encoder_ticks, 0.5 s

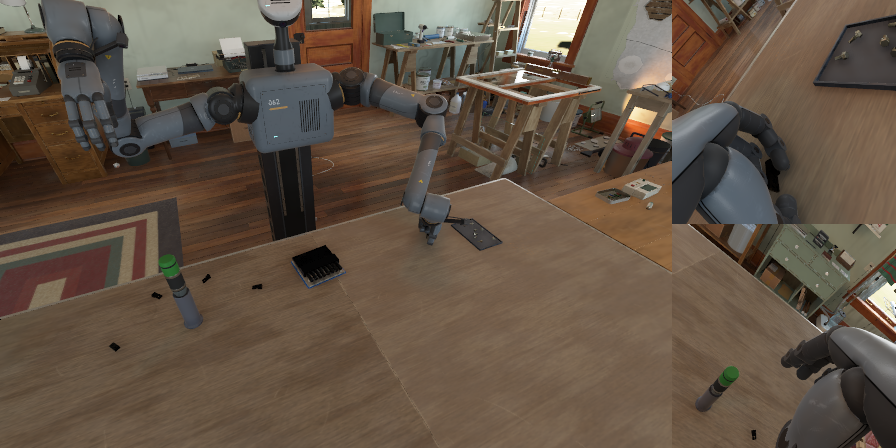R joints 4 76 55 119 89 -114 19, 375 -475 467, 0 0 -100, 100 0 0, 96, tips 17 -13 122, 29 106 123, 6 107 125, -18 107 121. L joints 64 57 -87 88 90 -100 -169, 502 327 4, 0 0 -100, 84 -54 0, 11, tips 17 -27 108, 26 -65 109, 6 -44 75, -13 -40 67. Torso joints 619. Base. Camera 1181 -288 722, -74 30 -60, 38 92 -2
2091,2909,2677,3404,3056,746,2270,96,17,-13,122,29,106,123,6,107,125,-18,107,121,2778,2698,1060,3047,3075,916,127,11,17,-27,108,26,-65,109,6,-44,75,-13,-40,67,619,0,0,2048

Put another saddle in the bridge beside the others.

2091,2909,2677,3404,3056,746,2270,96,17,-13,122,29,106,124,6,107,125,-18,107,121,2782,2719,1068,3090,3083,906,150,11,18,-27,108,26,-65,109,6,-44,75,-13,-40,67,619,0,0,2048
